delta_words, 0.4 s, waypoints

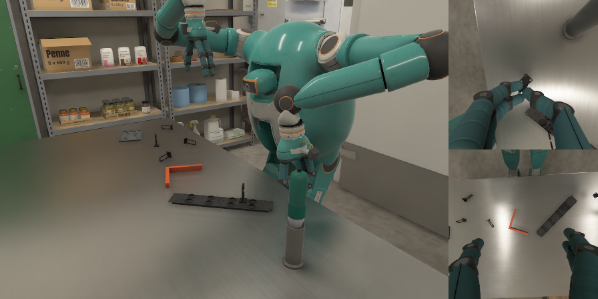R -86 130 1041, 0 100 0, 52 0 -86, 126, tips 0 -75 146, 12 74 147, -12 74 147. L 181 401 748, 14 99 -3, -90 11 -42, 0, tips 0 7 144, 12 -8 146, -12 -5 145. Base. Camera 1259, -1 36 93, 100 2 0

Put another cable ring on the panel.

R right 0i500500500m500500500 L left 45 up 6 away 61 ccw 3 tipright 2t500498499i500502500m500500500 B500500500
